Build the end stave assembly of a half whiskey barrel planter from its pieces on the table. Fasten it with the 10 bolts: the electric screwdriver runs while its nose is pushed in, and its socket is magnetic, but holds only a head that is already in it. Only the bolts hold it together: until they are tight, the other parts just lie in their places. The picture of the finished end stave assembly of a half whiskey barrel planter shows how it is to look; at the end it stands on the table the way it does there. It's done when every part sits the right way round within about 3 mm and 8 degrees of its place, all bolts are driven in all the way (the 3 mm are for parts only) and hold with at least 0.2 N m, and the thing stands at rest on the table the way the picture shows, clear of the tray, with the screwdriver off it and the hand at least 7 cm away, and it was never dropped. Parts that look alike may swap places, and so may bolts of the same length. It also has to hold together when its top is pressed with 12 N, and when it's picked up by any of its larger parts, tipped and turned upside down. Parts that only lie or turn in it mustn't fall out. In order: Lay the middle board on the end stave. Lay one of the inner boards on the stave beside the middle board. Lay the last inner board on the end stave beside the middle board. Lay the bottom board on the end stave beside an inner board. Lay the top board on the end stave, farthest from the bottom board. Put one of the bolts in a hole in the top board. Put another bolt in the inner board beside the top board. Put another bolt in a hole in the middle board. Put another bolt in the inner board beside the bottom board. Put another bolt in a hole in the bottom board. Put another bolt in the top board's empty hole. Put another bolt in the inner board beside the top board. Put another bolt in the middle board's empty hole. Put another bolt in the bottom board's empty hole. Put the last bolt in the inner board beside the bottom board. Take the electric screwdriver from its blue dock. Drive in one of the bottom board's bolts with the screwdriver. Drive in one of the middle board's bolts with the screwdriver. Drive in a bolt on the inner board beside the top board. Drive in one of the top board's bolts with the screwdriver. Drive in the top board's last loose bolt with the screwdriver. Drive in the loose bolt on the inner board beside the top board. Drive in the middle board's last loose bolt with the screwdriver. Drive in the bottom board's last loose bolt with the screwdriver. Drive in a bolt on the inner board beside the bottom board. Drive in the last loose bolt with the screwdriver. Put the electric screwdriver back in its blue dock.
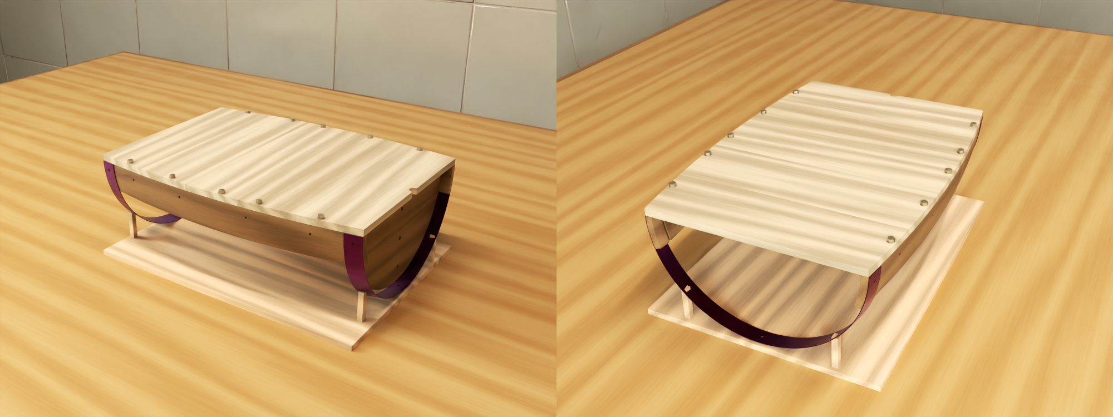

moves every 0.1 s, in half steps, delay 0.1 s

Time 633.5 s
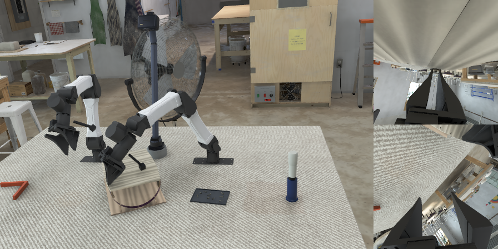C522 R361659588499571430568449447069 L401681563434566464545496411014

hold
hold
hold
hold
hold
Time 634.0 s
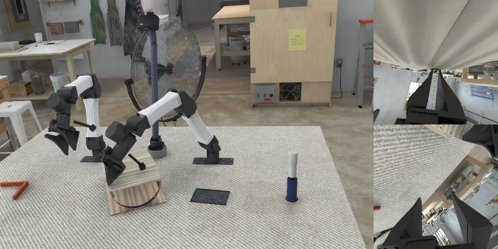C522 R361659588499571430568449447069 L401681563434566464545496411014

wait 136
L504500500
L513496502
L518486504502498499500
L520470503500498500500
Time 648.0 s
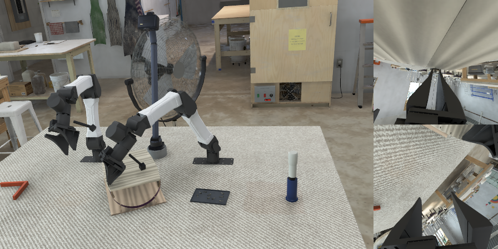C522 R361659588499571430568449447069 L402680563434566464545496411014

L530460500505492502500
L552464490516478505500
L582476483531462506500
L613494478545446507500
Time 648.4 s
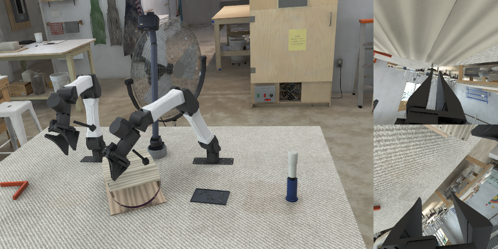C522 R361659588499571430568449447069 L410676562437569463554504416014

L630512480552434508500
L637528485556428511500
L637536492557424512500
L637542496558420514500
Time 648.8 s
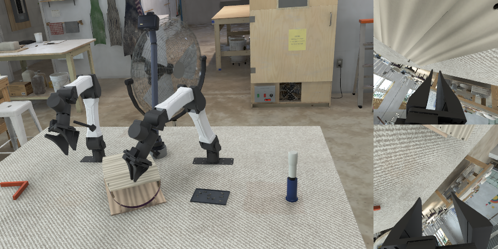C522 R361659588499571430568449447069 L433680558449577463581530450014

L639544500556416515500
L639544504557412517500
L636542513558408519500
L630538521556406520500
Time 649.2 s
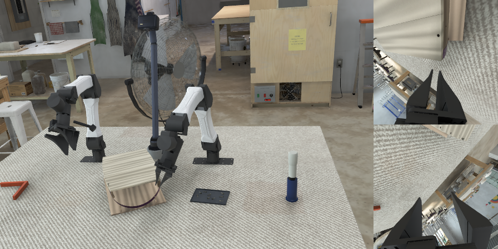C522 R361659588499571430568449447069 L456688557460585467589545509014

L623536529557404521500
L617534535555402522500
L610534540553402522500
L603534544553402522500
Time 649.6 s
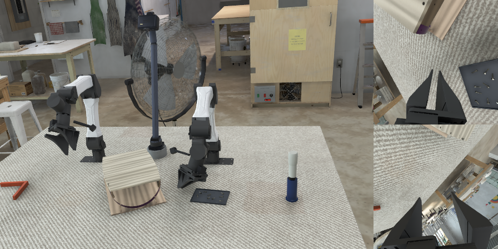C522 R361659588499571430568449447069 L477694562467591474561541568014

L597534550551402523500
L591532551551402523500
L583532553546406523500
L571528551543416520500
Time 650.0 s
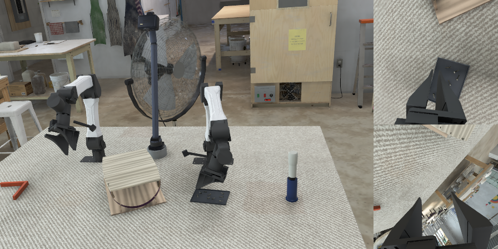C522 R361659588499571430568449447069 L494700570468593483507520598014

L555526543534432516500
L540522528522450511500
L526522518514466509500
L513528511507482505500
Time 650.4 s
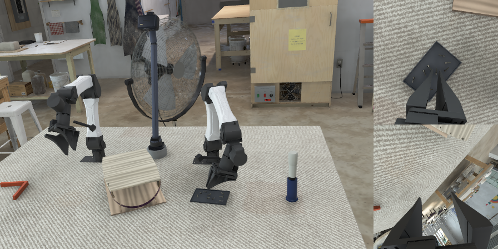C522 R361659588499571430568449447069 L502705575466593487473504596014

L504530507506490503500
L500530504504496503500
L501526502
hold
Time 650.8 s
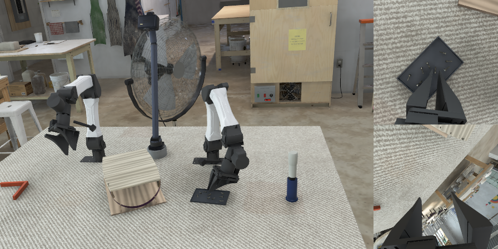C522 R361659588499571430568449447069 L502710576465593487469502595014

hold
hold
hold
L498504501
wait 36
L500504500501500502497
L501508502500500500500
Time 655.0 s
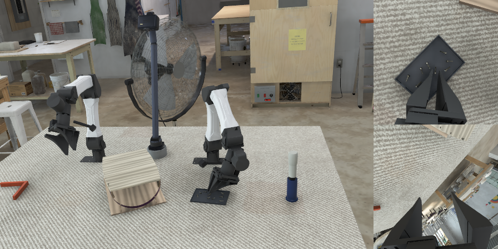C522 R361659588499571430568449447069 L502710576465593487469501595014

L502514504499504498500
L502518504
L502518504
L502516504502500499500
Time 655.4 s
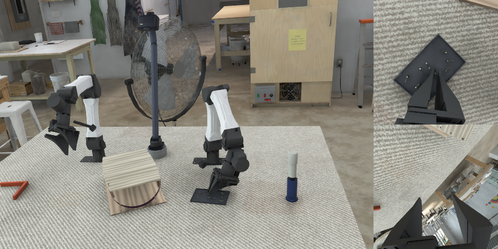C522 R361659588499571430568449447069 L502712576466593487471502596011

L503516505
L502510504
L498502501
L500502500502500499497
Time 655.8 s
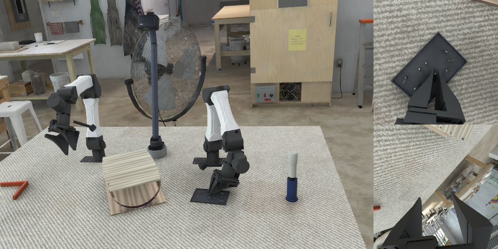C522 R361659588499571430568449447069 L502713577466593488471502596011

L503502501502500499506
L503502501501500497497
hold
hold
L503502501501500497506
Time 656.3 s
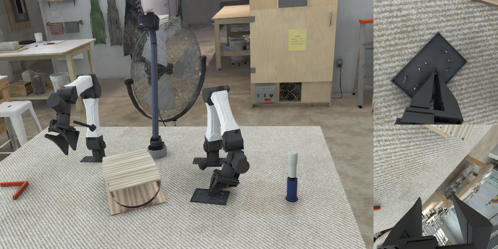C522 R361659588499571430568449447069 L502713577465593488471502596007

hold
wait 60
L500490500499502498500
L497472499499504498500
L484454491490518494500
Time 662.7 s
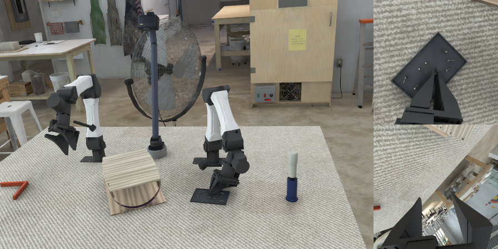C522 R361659588499571429568449447069 L502713577465593488472502596006

L468444479480540488500
L445434470468564483500
L430428467460582481500
L417420472456592478500
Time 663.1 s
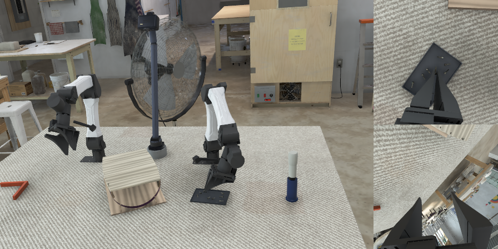C522 R361659588499571429568449447069 L495703573468594485497515599006

L410418481454596477500
L406414490451598477500
L404412500451596477500
L404412507451596477500
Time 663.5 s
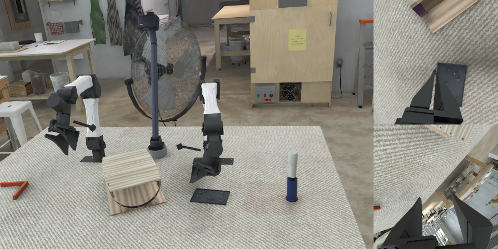C522 R361659588499571429568449447069 L480690570469592477552537577006

L401412510449596477500
L394430503447594478500
L382454491446592479500
L368478483447590481500
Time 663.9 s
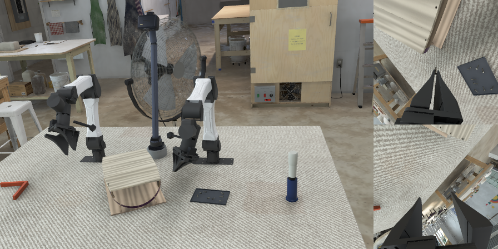C522 R361659588499571429568449447069 L462677571465588468587543523006

L362492481449586482500
L361498487450580484500
L360498494451576485500
L357496505450572488500
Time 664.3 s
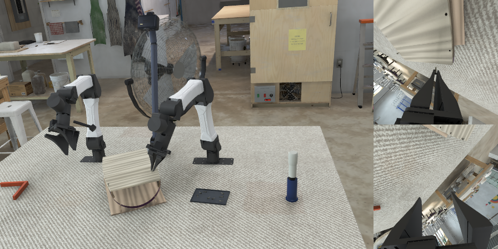C522 R361659588499571429568449447069 L439675568456581462588532466006

L355494513451570490500
L359492522454566491500
L361490530455562493500
L375490534459554495500
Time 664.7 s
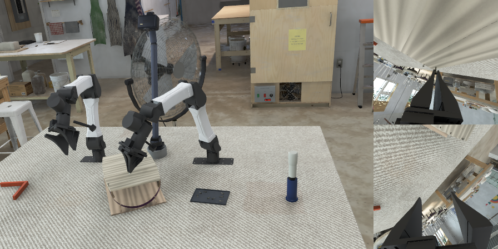C522 R361659588499571429568449447069 L415674570444573460567512427006

L392490536464546497500
L416496530471536497500
L438502524478526498500
L459514517487518498500
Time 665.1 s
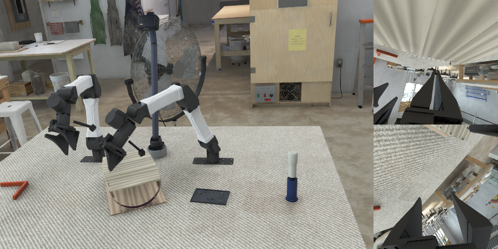C522 R361659588499571429568449447069 L398673576435566462546494411006

L479524507
L490530503
L496532502
L498528501
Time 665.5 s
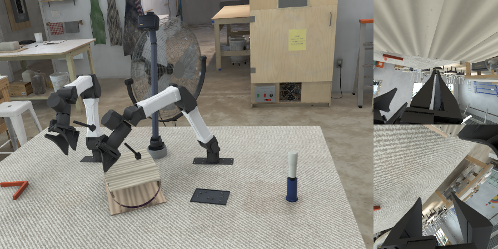C522 R361659588499571429568449447069 L395676578433565463541491409006

hold
hold
hold
hold
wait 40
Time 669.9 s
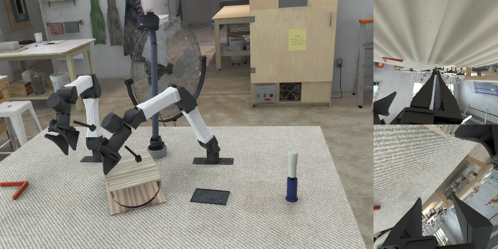C522 R361659588499571429568449447069 L395678578433565463541491409006

hold
hold
hold
hold
L500506500
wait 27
L500504500497500499500
L501502502495500498500
L501504502
L501506502
L503508501500502500500
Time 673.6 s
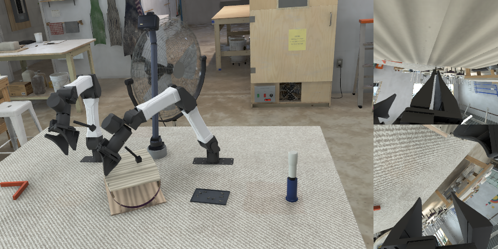C522 R361659588499571429568449447069 L395679578434565462541489410006

L504512503501502497500
L501514506503502496500
L503518501503500494500
L501518502
L501520502
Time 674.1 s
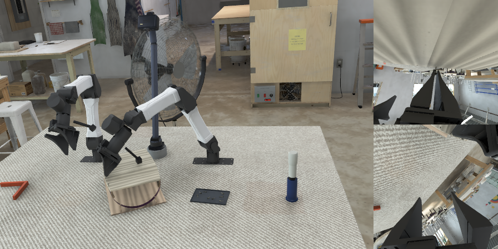C522 R361659588499571429568449447069 L395680578434566463541489409006

L499518503
L501518502504500495500
L508526507505500493500
L517528511507500492500
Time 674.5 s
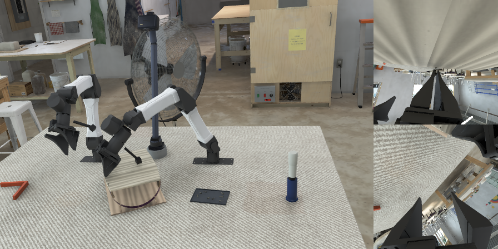C522 R361659588499571429568449447069 L394681578435566463541489409006

L519530510
L517530514506500490500
hold
hold
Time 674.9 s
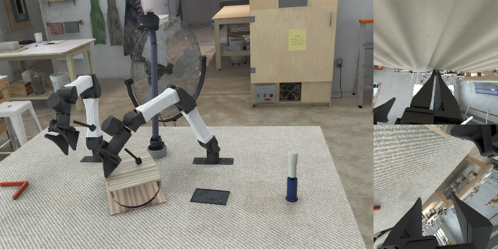C522 R361659588499571429568449447069 L394681578435566463541489409006

hold
hold
hold
hold
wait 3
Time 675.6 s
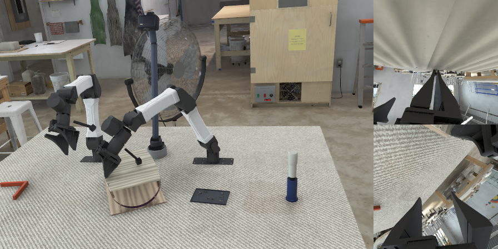C522 R361659588499571429568449447069 L395681578435566463541489409006

hold
hold
hold
hold
hold
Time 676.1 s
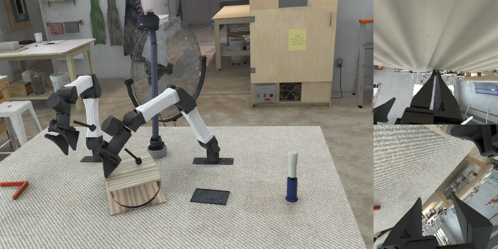C522 R361659588499571429568449447069 L395681578435566463541489409006

hold
hold
hold
hold
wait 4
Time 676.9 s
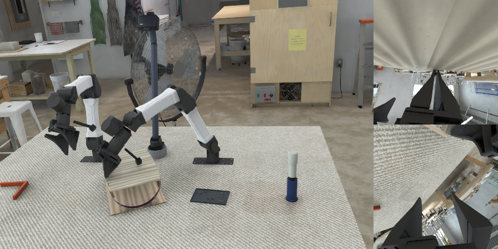C522 R361659588499571429568449447069 L395681578435566463541489409006

hold
hold
hold
hold
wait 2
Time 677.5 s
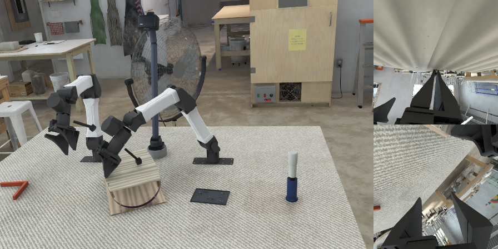C522 R361659588499571429568449447069 L395681578435566463541489409006

hold
hold
hold
L516524509507500492514
L512512505503500494508
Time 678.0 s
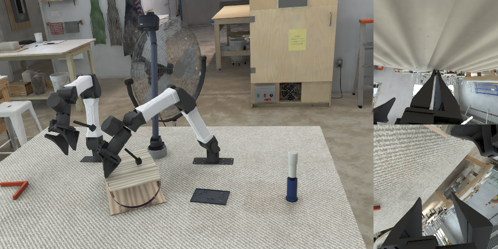C522 R361659588499571429568449447069 L395681577435566463541489409020

L504502503501502497497
L504500500501500497500
L502500504502500499497
hold
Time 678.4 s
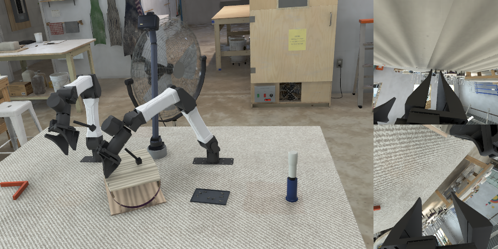C522 R361659588499571429568449447069 L395681578435566463541489409014

L501500502
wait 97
L504498503
L512496505
L515486506
L515470506500500500500
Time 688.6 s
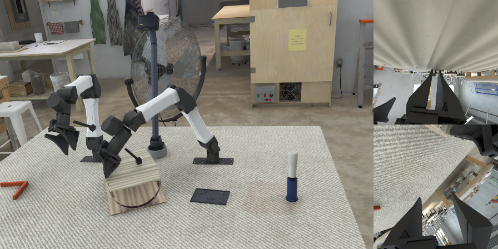C522 R361659588499571429568449447069 L396681578435566463541489409014

L524462498503494501500
L543464488509488500500
L572468477520478498500
L598476467528466496500
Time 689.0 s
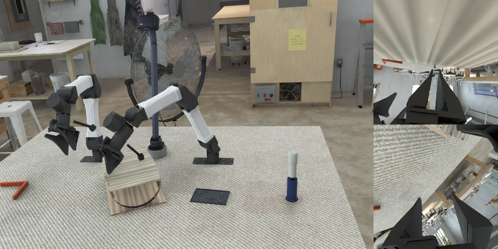C522 R361659588499571429568449447069 L401676577437568462545492411014

L618480466534458495500
L630484471537452496500
L634484480539450497500
L635480488539448497500
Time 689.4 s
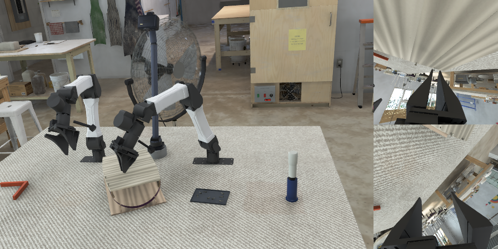C522 R361659588499571429568449447069 L421675571449578463565507425014

L635476497540446499500
L634474507540444499500
L633470519543442499500
L632466529544438501500
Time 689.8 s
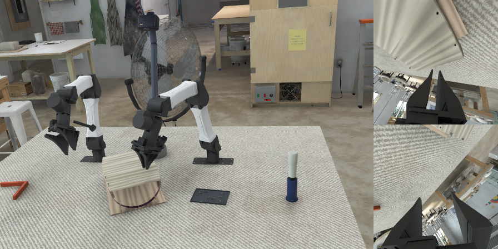C522 R361659588499571429568449447069 L444672571462587469586520453014

L625482533546436500500
L614514529547432499500
L601548518550430500500
L592576507549426503500
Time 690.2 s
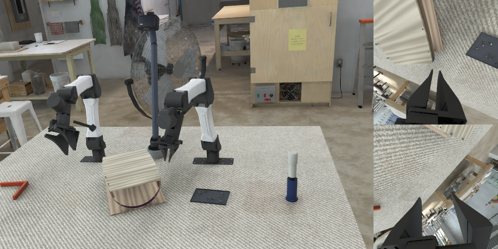C522 R361659588499571429568449447069 L465671575473594481596526495014

L589588500549424506500
L588596503550420505500
L587596510550420505500
L588594523553418505500
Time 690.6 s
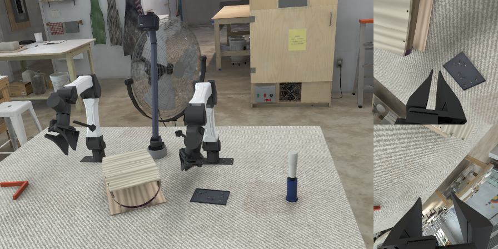C522 R361659588499571429568449447069 L481686575476597497586523545014

L580586534550422505500
L568574538544430506500
L552562533535442506500
L537550526526458506500
